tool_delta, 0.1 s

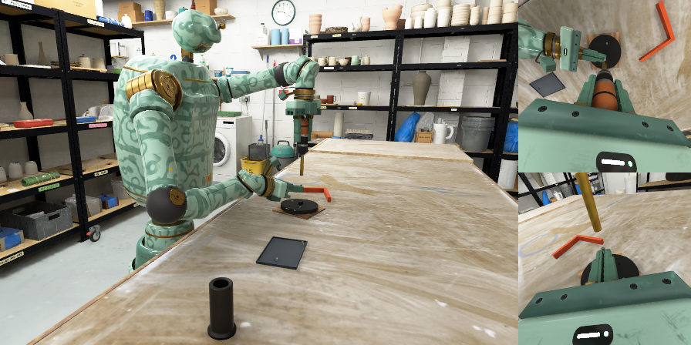R 133 307 1081, 83 22 51, 53 0 -85, 2. L 141 137 1087, 0 100 0, 82 0 57, 32. Base. Camera 385, 0 23 97, 100 0 0

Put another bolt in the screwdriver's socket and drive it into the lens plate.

R500500500500500500498 L500501510500500500490
